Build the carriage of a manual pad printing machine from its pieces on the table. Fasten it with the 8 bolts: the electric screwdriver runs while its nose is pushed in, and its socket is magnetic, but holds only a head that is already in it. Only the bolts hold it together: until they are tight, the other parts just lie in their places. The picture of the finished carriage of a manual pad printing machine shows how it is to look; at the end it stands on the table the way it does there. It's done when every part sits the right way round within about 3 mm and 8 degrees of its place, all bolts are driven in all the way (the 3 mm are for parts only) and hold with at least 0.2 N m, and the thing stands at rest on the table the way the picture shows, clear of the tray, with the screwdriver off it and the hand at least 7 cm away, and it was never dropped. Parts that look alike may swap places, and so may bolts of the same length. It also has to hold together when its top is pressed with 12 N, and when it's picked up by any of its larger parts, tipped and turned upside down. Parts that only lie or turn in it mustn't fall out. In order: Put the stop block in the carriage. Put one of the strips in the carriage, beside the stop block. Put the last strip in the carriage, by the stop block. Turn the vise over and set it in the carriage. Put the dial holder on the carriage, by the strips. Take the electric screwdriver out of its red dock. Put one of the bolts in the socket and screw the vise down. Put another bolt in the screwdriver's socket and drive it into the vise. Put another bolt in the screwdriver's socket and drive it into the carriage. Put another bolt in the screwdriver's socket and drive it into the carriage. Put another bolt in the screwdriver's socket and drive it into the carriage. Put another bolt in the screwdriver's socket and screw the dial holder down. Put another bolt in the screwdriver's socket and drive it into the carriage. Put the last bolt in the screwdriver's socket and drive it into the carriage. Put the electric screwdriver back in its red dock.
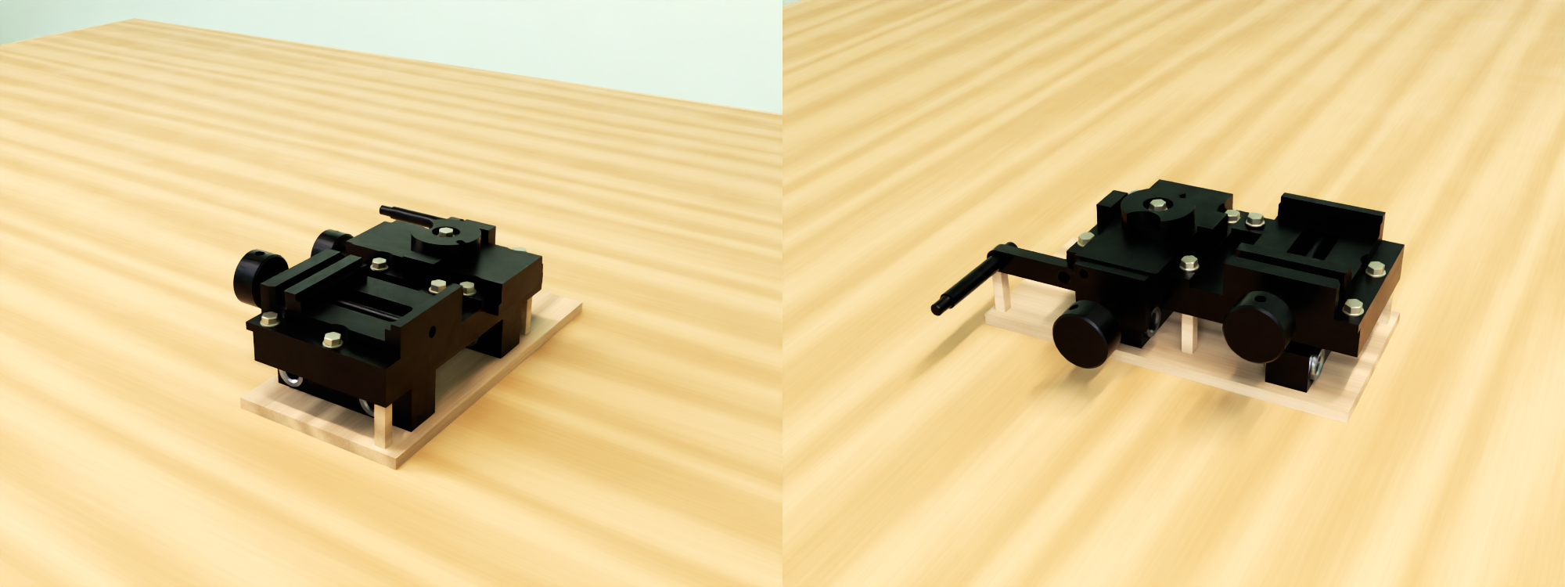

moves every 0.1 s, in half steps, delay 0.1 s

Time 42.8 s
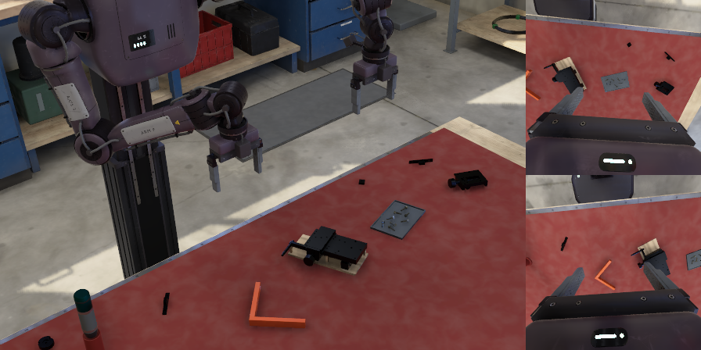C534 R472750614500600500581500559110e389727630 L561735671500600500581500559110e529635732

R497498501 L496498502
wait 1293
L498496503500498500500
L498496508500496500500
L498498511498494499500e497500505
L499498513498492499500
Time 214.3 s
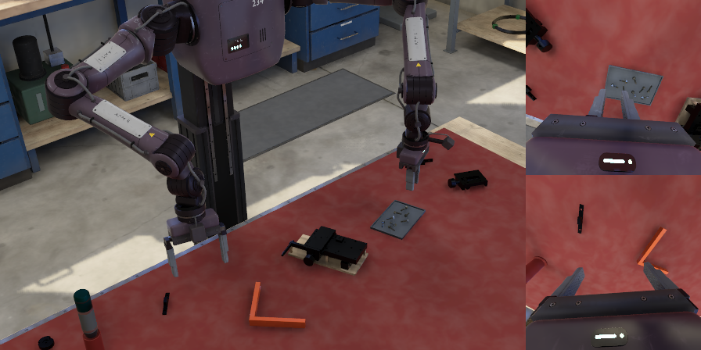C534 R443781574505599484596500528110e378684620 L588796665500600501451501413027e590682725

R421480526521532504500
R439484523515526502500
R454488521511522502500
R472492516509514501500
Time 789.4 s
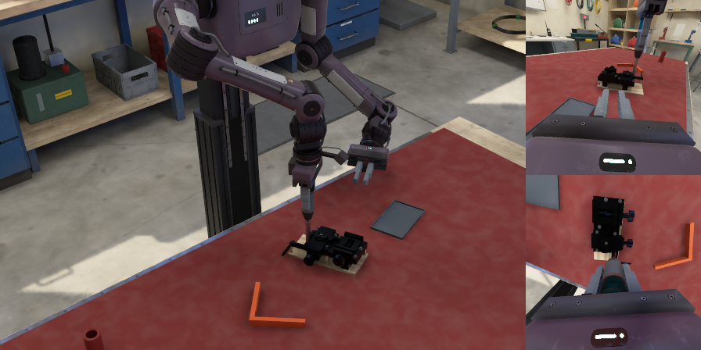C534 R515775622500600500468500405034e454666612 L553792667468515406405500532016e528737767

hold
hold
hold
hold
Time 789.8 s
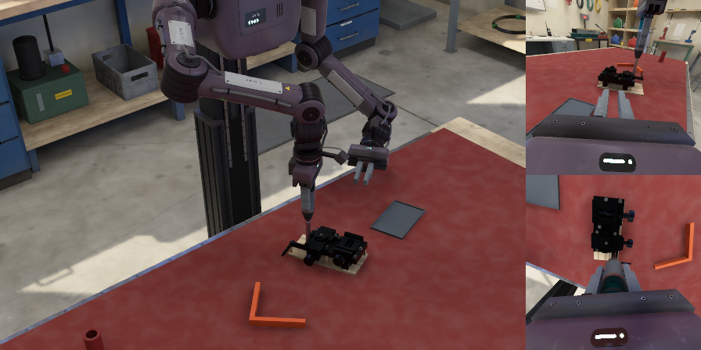C534 R515775622500600500468500405034e448678613 L553792667468515406405500532016e528737767

hold
hold
hold
hold
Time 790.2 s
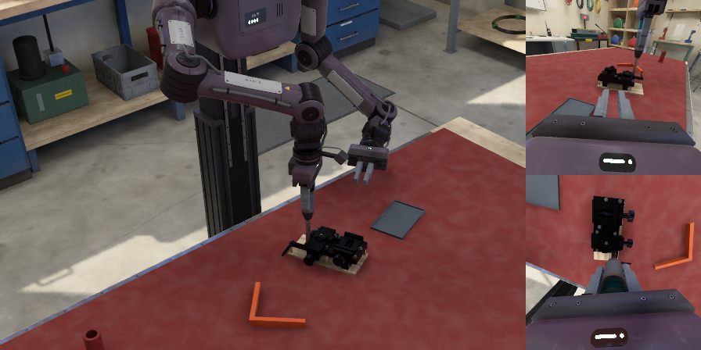C534 R515775622500600500468500405034e448678613 L553792667468515406405500532016e528737767

hold
hold
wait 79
R496510502
R498500503
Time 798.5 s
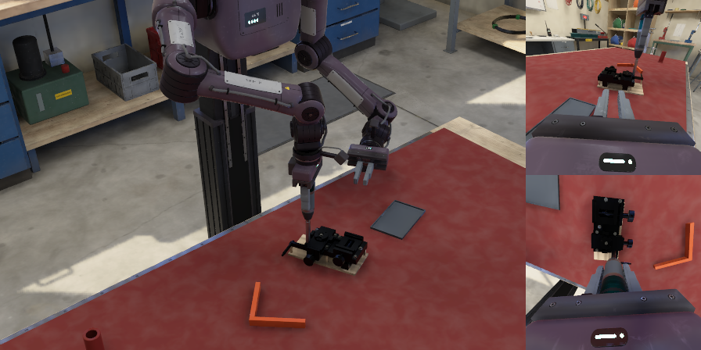C534 R515775622500600500468500405034e448678613 L553792667468515406405500532016e528738767

R496482502
R496462500
R482450487500504500500e482458491
R458450465500514500500 Le505498499
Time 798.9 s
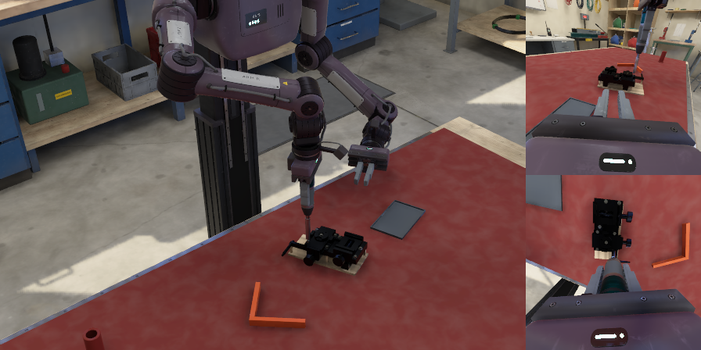C534 R515770621500600500467500406034e446677612 L553792667468515406405500532016e528738767

R440462449500522500500
R432474442500526500500
R430482438500528500500
R430482438500532500500
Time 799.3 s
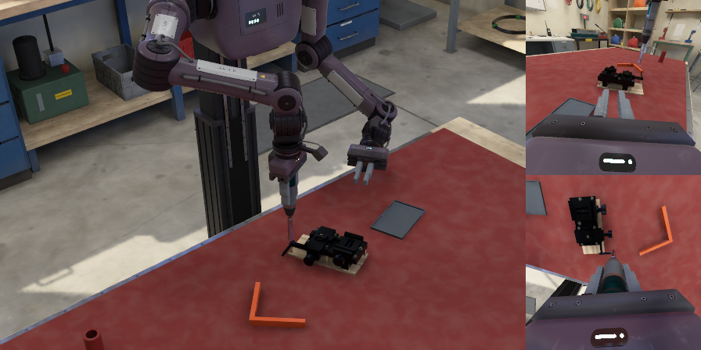C534 R500762607500600500449500414034e430669612 L553792667468515406405500532016e528737767

R432484442500534500500
R435482442500534500500
R436480440500534500500
R439478439499536502500
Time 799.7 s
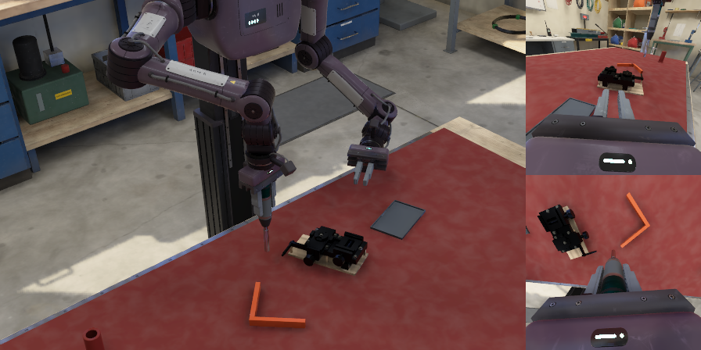C534 R485759593501600500428501430034e417667614 L553792667468515406405500532016e528737767

R438480441499536502500e471486508
R435480441498534499500
R434480443498532499500e473486509
R434482443499532502500 Le504502498
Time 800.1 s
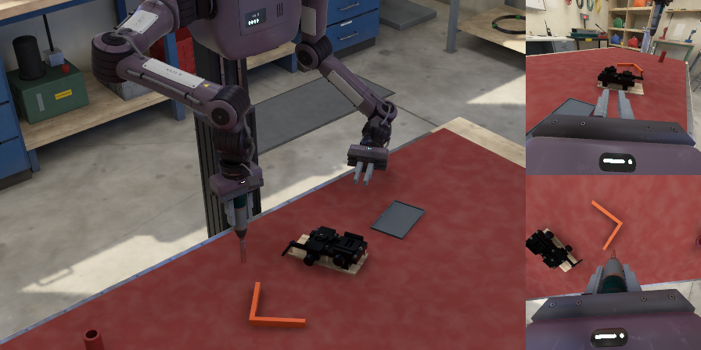C534 R471755580501600500412501452034e410665617 L553792667468515406405500532016e529736767

R437484443499528502500e491488504
R439486446500524500500 Le497508501
R451482454498518499500e497486501
R459490471500512500500 Le498506499
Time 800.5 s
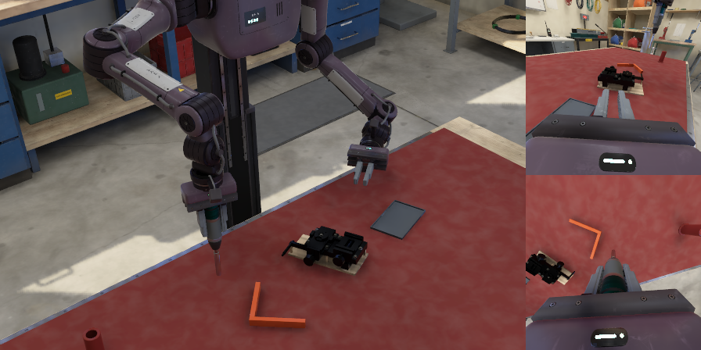C534 R457753567500600500405500469034e407663618 L553792667468515406405500532016e529736767

R479488480497506501500e507484497
R489496495 Le497510501
Re509490496
R499498506502500501500 Le496510500
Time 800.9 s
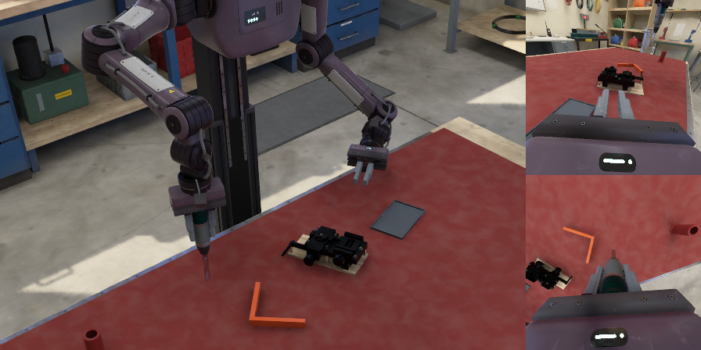C534 R454752564500600499404500472034e407662618 L553793667468515406405500532016e529736767

Re508492498
R499498506
hold
hold
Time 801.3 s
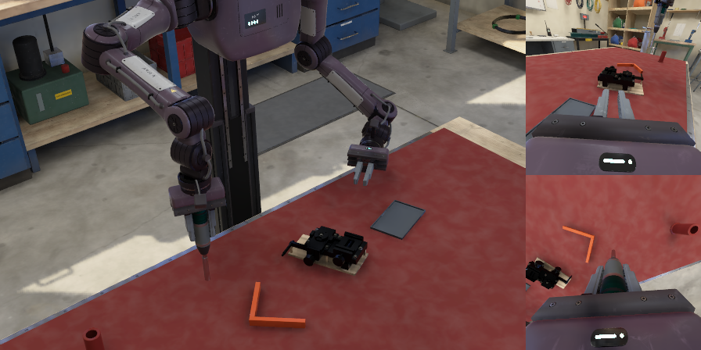C534 R454752564500600500404500472034e407661618 L553792667468515406405500532016e528738767

hold
hold
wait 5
B499495500
B497487500
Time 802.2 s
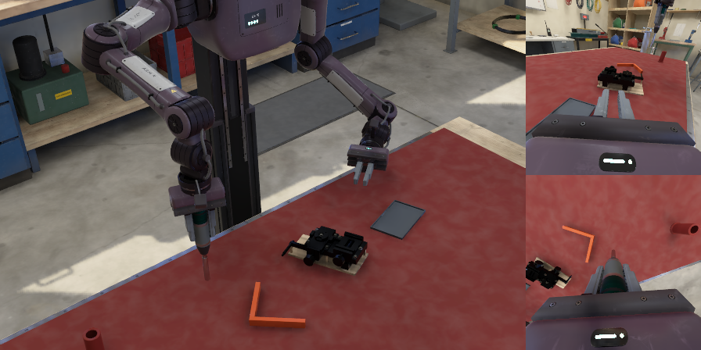C534 R454752564500600500404500472034e407661617 L553792667468515406405500532016e527738767

B495477500
B493468500
B491459500
B489453500
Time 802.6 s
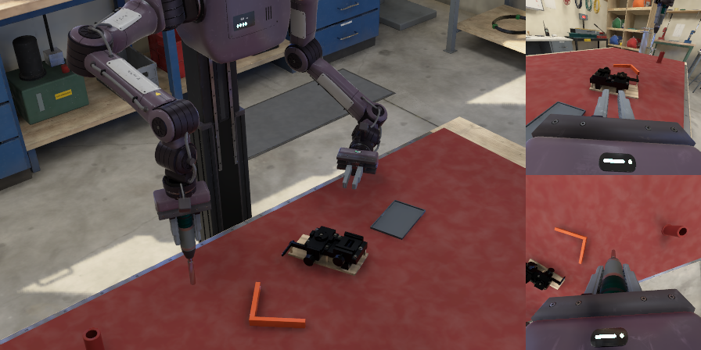C534 R444751560500600500404500472034e398661614 L543792662468515406405500532016e519738763

B488448500
B487446500
B487445500
B488446500
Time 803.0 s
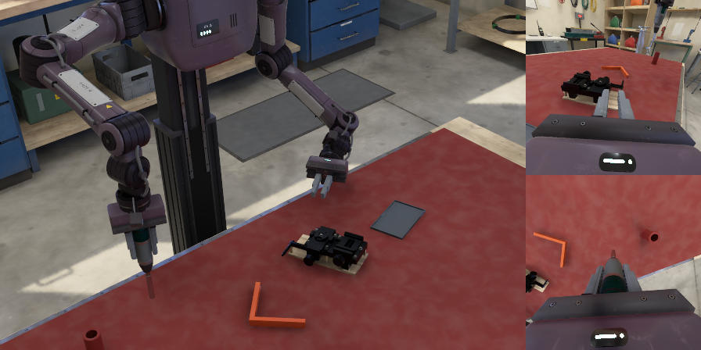C534 R418752549500600500404500472034e371661603 L517792651468515406405500532016e492738752

B489448500
B490453500
B491459500
B492467500
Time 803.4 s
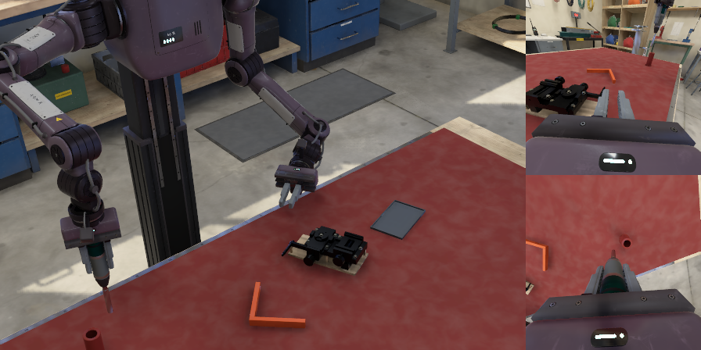C534 R398752540500600500404500472034e352661594 L497792642468516406405500532016e472738743

B494475500
B497485500
hold
hold
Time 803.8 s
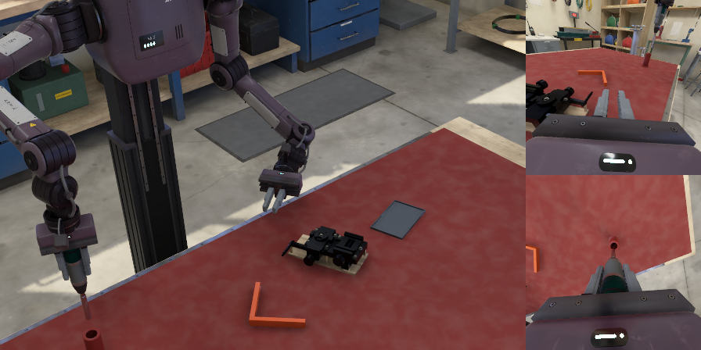C534 R391752537500600500404500472034e345661591 L490792640468516406405500532016e466738740

hold
hold
hold
hold
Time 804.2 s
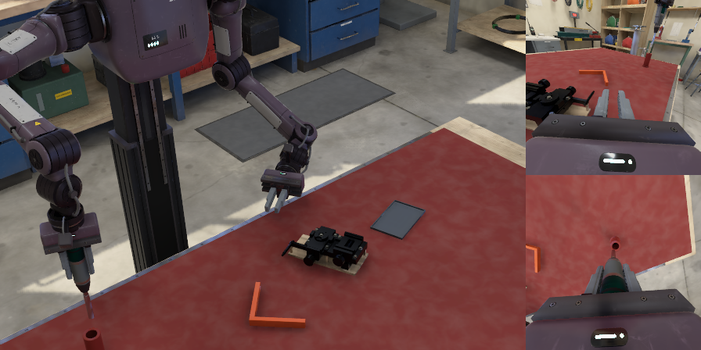C534 R392752537500600500404500472034e345661591 L491792640468515406405500532016e465738740

hold
hold
hold
hold
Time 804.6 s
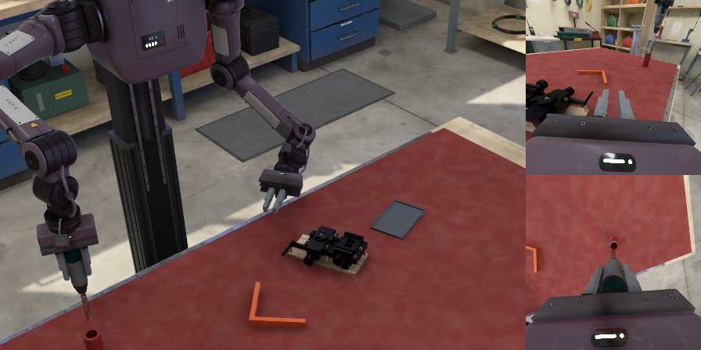C534 R392752537500600500404500472034e345661591 L491792640468515406405500532016e465738740

hold
hold
hold
hold
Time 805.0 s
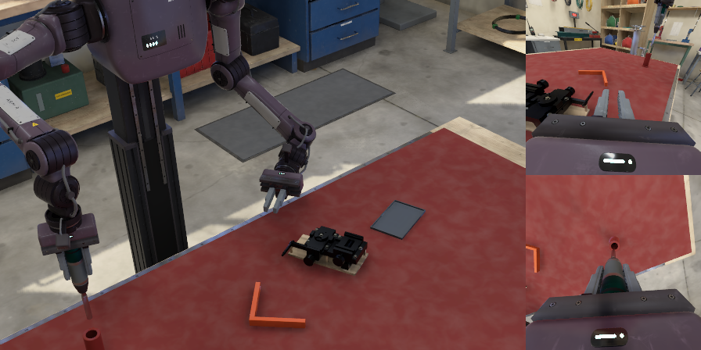C534 R392752537500600500404500472034e345661591 L491792640468515406405500532016e465738740

hold
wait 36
R499504502
R498518499
R498528496
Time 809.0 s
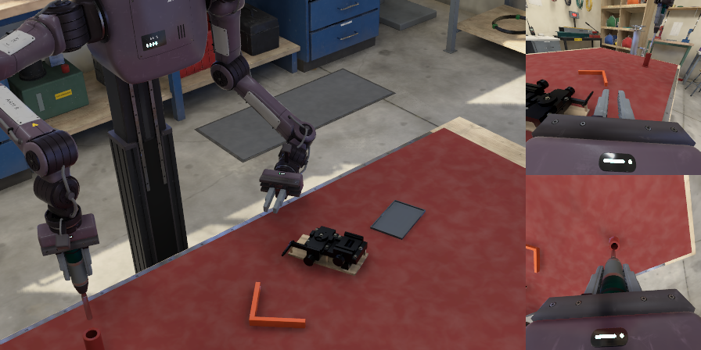C534 R392753537500600500404500472034e346662591 L491792640468515406405500532016e465738740

R497530493
R498526496
R501518498
R502514501
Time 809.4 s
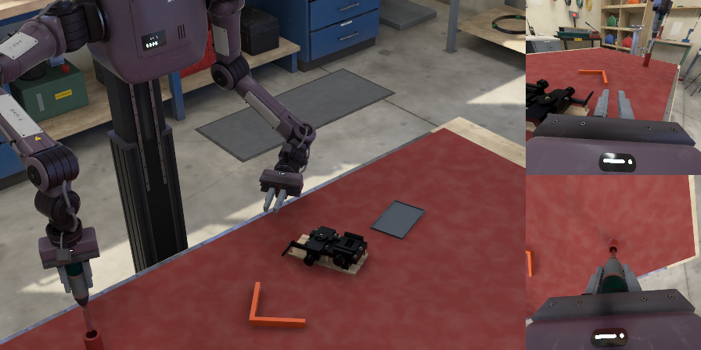C534 R391760535500600500404500472034e348664590 L491792640468516406405500532016e465738740

R501516503
R500526504
R501536503
R501542503
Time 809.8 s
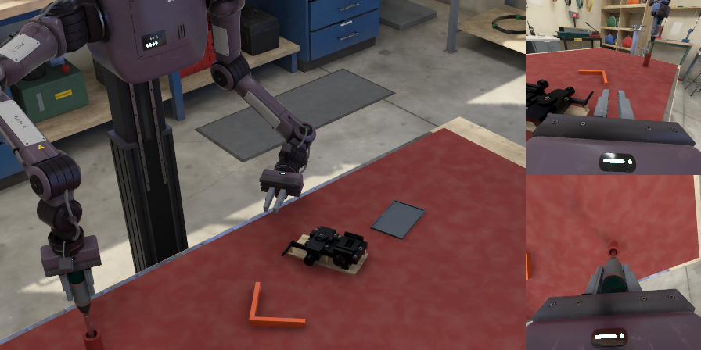C534 R391765535500600500404500472034e349666589 L491792640468515406405500532016e465738740

R499546506
R500546504
R502542501
R500534500
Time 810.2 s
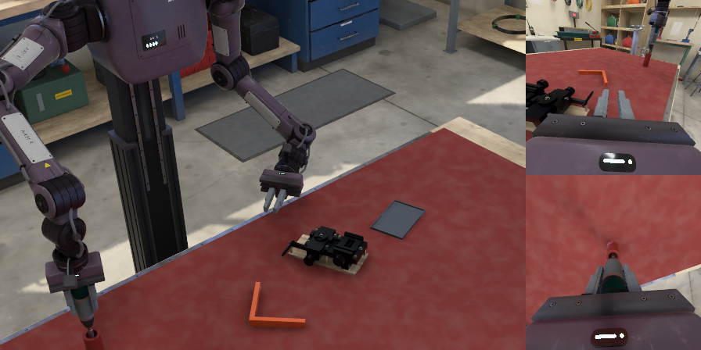C534 R391778535500600500404500472034e353672588 L491792640468515406405500532016e465738740

R501526503
R500516504
R499510506
R498504503
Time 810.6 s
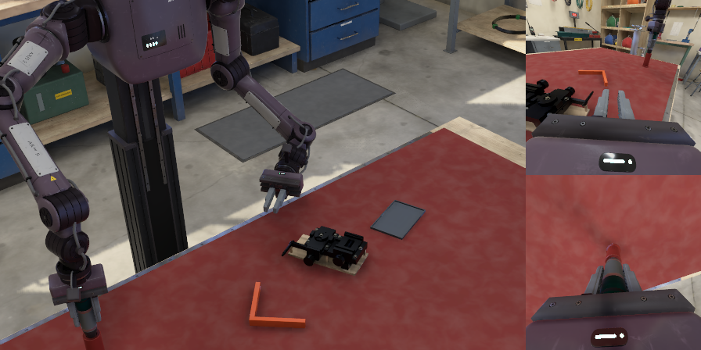C534 R391784535500600500404500472034e355674588 L491792640468515406405500532016e465738740

R499500502
hold
hold
hold
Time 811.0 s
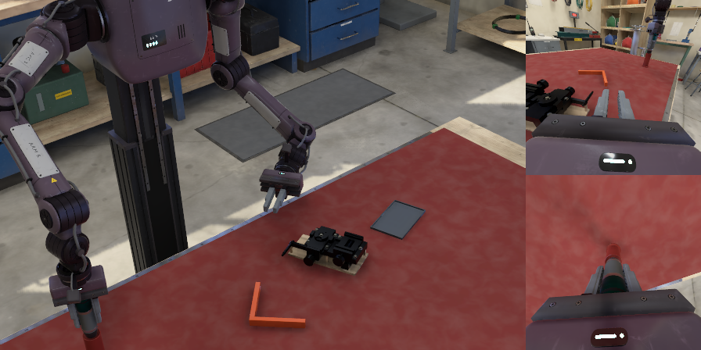C534 R391784535500600500404500472034e355674588 L491792640468515406405500532016e465738740

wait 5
R499500502498500499518
hold
R500498500
R500498500499500502500
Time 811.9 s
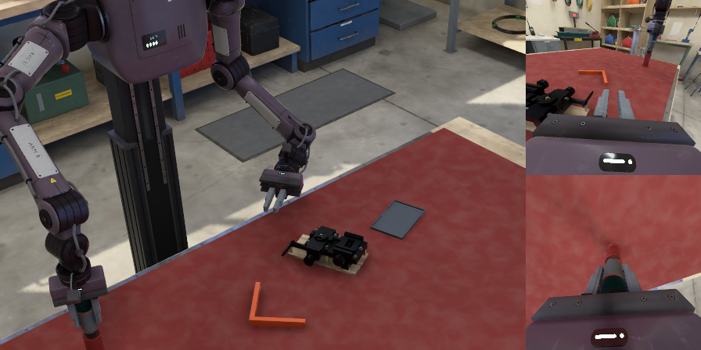C534 R391785536501600500404501472034e355674588 L491792640468515406405500532016e465738740

hold
hold
hold
hold
hold
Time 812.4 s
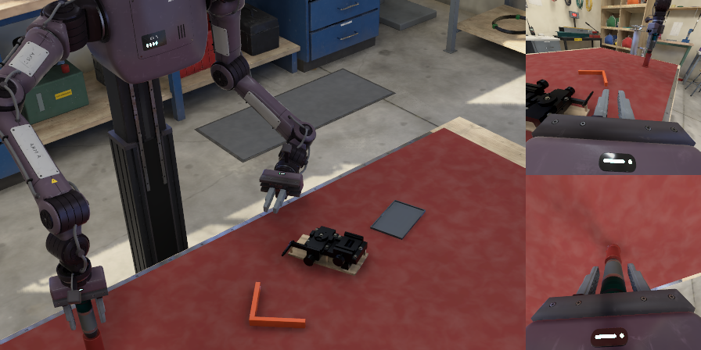C534 R391785535500600500404500472052e355674588 L491792640468515406405500532016e465738740

hold
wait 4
R500492504 L502492504
R500476504 L507474507
R502454504 L513454510
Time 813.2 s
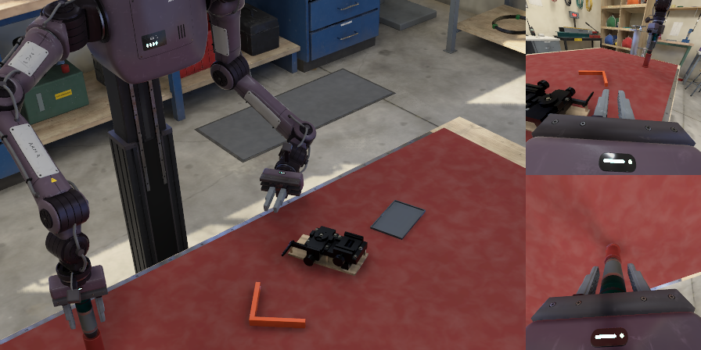C534 R391783535500600500404500472052e354673588 L491790640468515406405500532016e464737741

R502434501 L516434512e495492532
R499420502 L517424515
R501416505e485464502 L518426516
R501422505 L519436514e504492524
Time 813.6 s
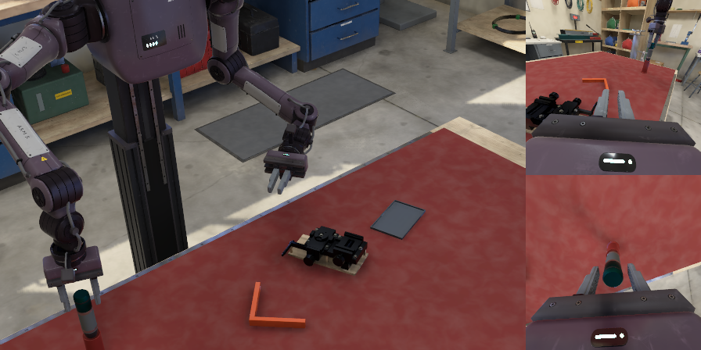C534 R391766535500600499404500472052e349666589 L495774643468516406405500532016e462735747

R501440503 L516452512
R500458504 L511466509e492504490
R500478504
hold
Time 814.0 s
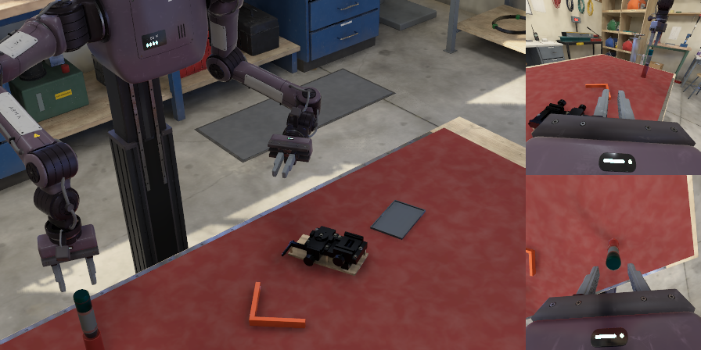C534 R391757536500600500404500472052e347663590 L498767644468515406405500532016e462735749

L501500503
hold
hold
hold
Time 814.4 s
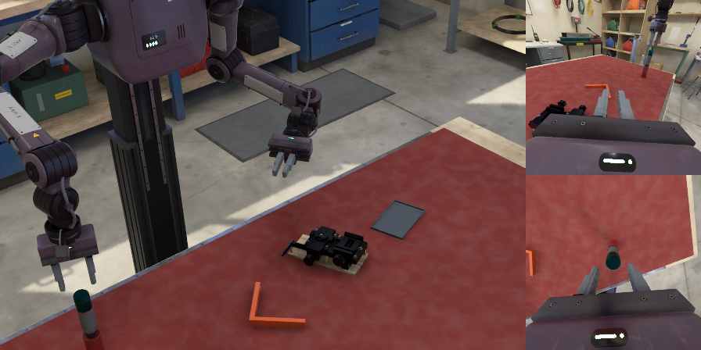C534 R391757535500600500404500472052e347663590 L498767644468515406405500532016e461735748

hold
L499498502
hold
hold
hold
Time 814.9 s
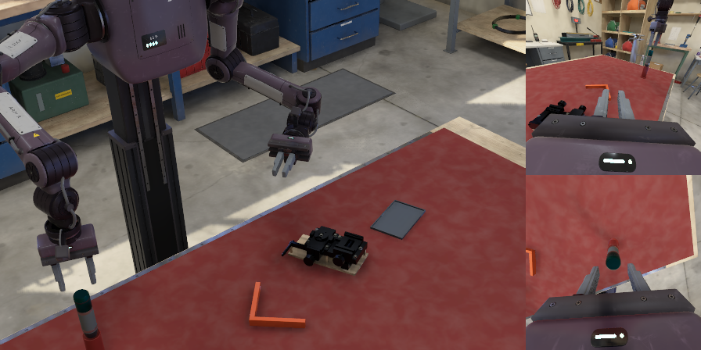C534 R391757536500600500404500472052e347663590 L498767644468515406405500532016e461735748

hold
hold
hold
hold
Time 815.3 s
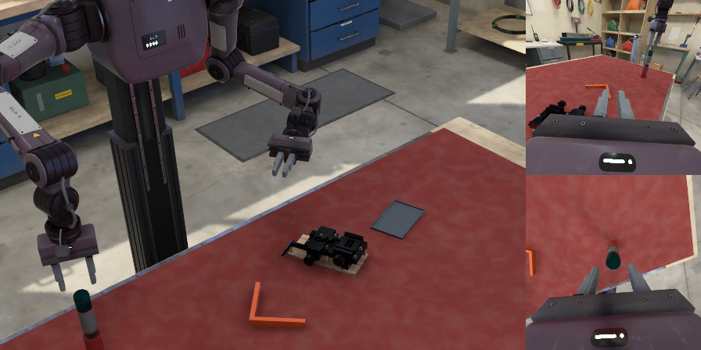C534 R391757536500600500404500472052e347663590 L498767644468515406405500532016e461735748

hold
hold
hold
hold
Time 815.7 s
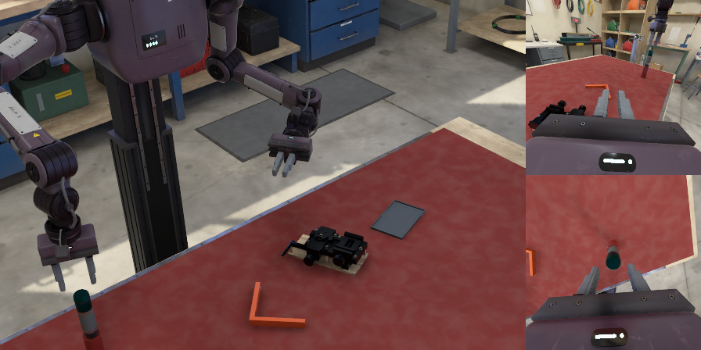C534 R391757536500600500404500472052e347663590 L498767644468515406405500532016e461735748

done
